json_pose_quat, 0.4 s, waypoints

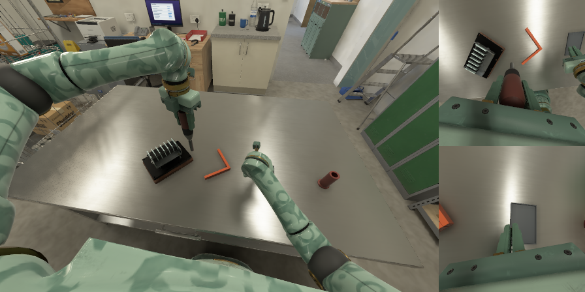R 498 -99 58, 47 -21 -86, 20 -92 33, 4. L 484 188 301, 1 1 -100, -35 -94 -1, 37. Base. Head 10 50. Camera 137 13 626, 63 11 -77, 17 -98 0
{"right": {"position": [0.498, -0.099, 0.058], "rotation": [0.142, 0.953, 0.140, 0.228], "gripper": 0.004}, "left": {"position": [0.484, 0.188, 0.301], "rotation": [0.003, -0.984, 0.176, -0.003], "gripper": 0.037}, "base": [0.000, 0.000, 0.000], "head": [0.174, 0.871]}

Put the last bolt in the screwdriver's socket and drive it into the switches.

{"right": {"position": [0.487, -0.073, 0.067], "rotation": [0.223, 0.865, 0.350, 0.282], "gripper": 0.006}, "left": {"position": [0.445, 0.111, 0.308], "rotation": [0.001, -0.984, 0.176, -0.002], "gripper": 0.027}}
